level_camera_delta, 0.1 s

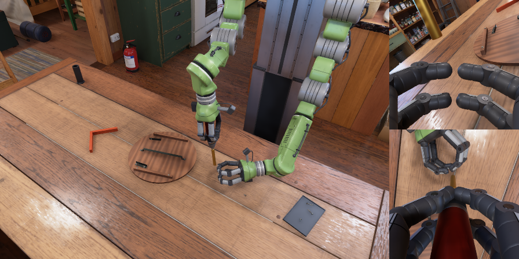R 54 664 690, 13 99 -6, -34 -2 -94, 0, tips 20 -5 145, 18 6 145, -18 8 145, -18 -11 146. L 83 857 678, -99 11 -7, -1 46 89, 5, tips 18 11 131, 18 -10 131, -18 -10 131, -18 10 130. Base. Camera 1710, 0 68 74, 100 0 0

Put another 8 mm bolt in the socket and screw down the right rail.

R500499500t498509496i500487494m500487493r500514494 L508505499470519495501t500500501i500500500m500500500r500500500 B500500500
